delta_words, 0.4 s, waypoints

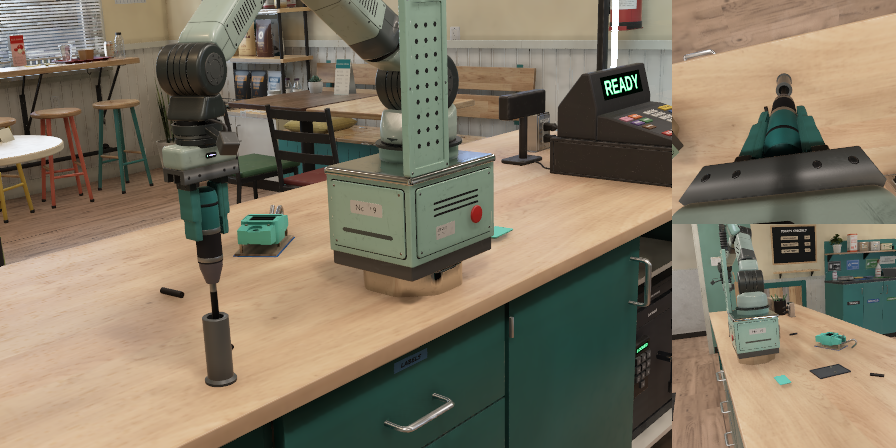R -200 316 1204, 0 100 0, -70 0 -72, 36. Camera 552, -1 26 97, 100 5 0

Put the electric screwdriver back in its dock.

R left 1 down 33 away 1 tipaway 0 close 36
